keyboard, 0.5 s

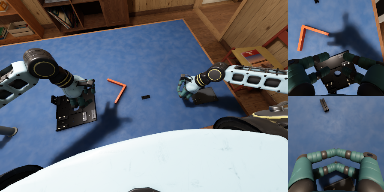R 197 553 299, -44 89 8, 18 0 98, 0, tips 19 -5 108, 19 6 109, -19 5 108, -19 -5 108. L -242 456 215, 20 98 -2, -10 0 -99, 26, tips 19 21 109, 19 -21 109, -19 -21 109, -19 21 109. Base. Camera 1366, 0 90 44, 100 0 0

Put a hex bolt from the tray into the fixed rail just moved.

R> a89 f6 w1 q17 j10
